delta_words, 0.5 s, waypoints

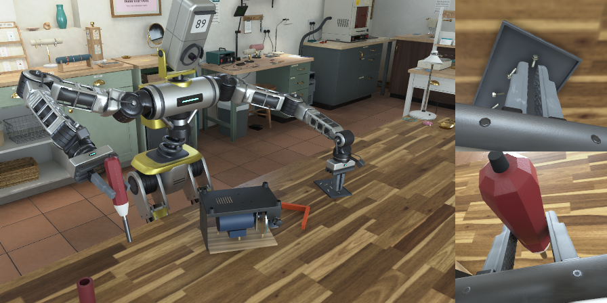R -260 449 855, 72 45 -53, -61 2 -80, 33. L 447 744 1444, 0 100 -1, -88 -1 -48, 9. Base. Camera 1531, 0 38 93, 100 0 0

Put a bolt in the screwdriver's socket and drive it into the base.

R right 168 up 56 away 110 tipnear 8 ccw 33 tipright 12 close 10 L right 0 open 1
